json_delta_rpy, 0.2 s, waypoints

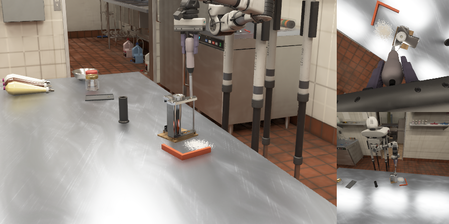R 592 419 350, 2 8 -100, 75 -66 -3, 35. Base. Camera 1281 1997 648, -34 -89 -30, -93 36 -1

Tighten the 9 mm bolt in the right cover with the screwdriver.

{"arm": {"position": {"x": 4.7, "y": 14.5, "z": -2.0}, "rotation": {"roll": -5.5, "pitch": 0.8, "yaw": -7.5}, "grip": 0.23}}
